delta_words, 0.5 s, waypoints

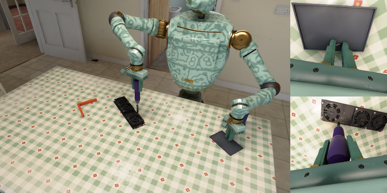R -40 607 931, 0 100 -1, -80 0 60, 37. L 460 798 746, 0 100 1, -33 -1 95, 16. Base. Camera 821, 0 58 81, 100 -1 0

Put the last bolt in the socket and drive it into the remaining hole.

R right 1 down 2 close 10 L right 1 down 6 cw 6 B500500500
